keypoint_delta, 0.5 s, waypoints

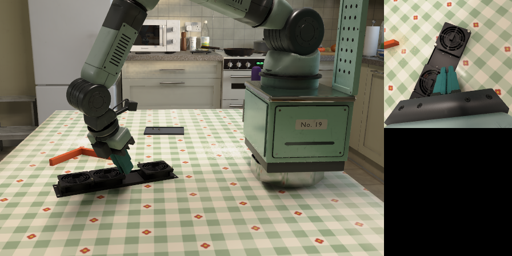R -163 351 949, 26 86 43, 86 0 -52, 6. Camera 400, 0 25 97, 100 -1 0

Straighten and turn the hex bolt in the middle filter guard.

R500498501506500497496500503
